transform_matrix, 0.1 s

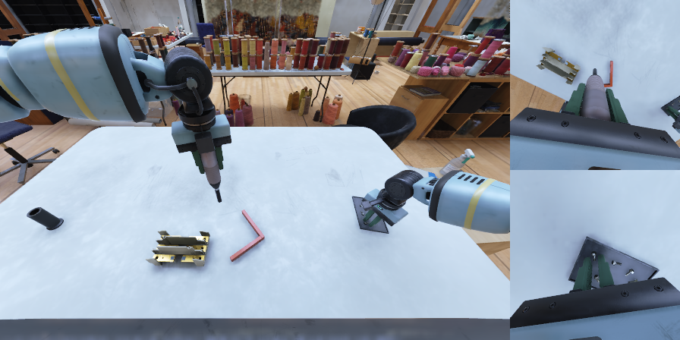R 486 -426 17, 0 0 -100, 89 46 0, 13. L 485 111 301, 0 0 -100, 32 -95 0, 36. Base. Head 0 45. Camera 175 0 597, 71 0 -71, 0 -100 0
right matrix: -0.458 0.889 -0.005 0.486 0.889 0.458 -0.001 -0.426 0.001 -0.005 -1.000 0.017; gripper: 0.013
left matrix: 0.947 0.322 0.003 0.485 0.322 -0.947 0.002 0.111 0.003 -0.001 -1.000 0.301; gripper: 0.036
base: 0.000 0.000 0.000
head: -0.001 0.787

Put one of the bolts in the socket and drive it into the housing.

right matrix: -0.459 0.889 -0.004 0.486 0.889 0.459 -0.002 -0.425 0.000 -0.004 -1.000 0.014
left matrix: 0.947 0.322 0.003 0.485 0.322 -0.947 0.000 0.111 0.003 0.001 -1.000 0.302; gripper: 0.000
head: -0.002 0.787
